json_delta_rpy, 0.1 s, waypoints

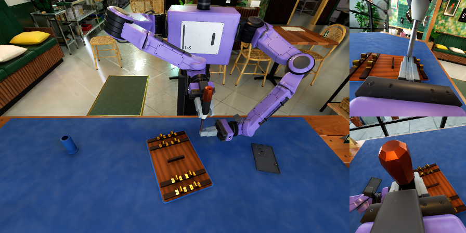R 516 29 230, 84 23 -49, 26 -97 0, 35. L 498 35 101, 26 -97 0, -97 -26 0, 2. Base. Camera 989 -58 634, -74 -5 -68, -9 100 2

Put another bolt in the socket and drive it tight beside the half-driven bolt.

{"right": {"position": {"x": -0.5, "y": 0.7, "z": 1.7}, "grip": 0.28}, "left": {"position": {"x": 0.0, "y": 0.0, "z": 8.0}, "rotation": {"roll": -0.2, "pitch": -0.2, "yaw": -0.1}, "grip": 0.00}}
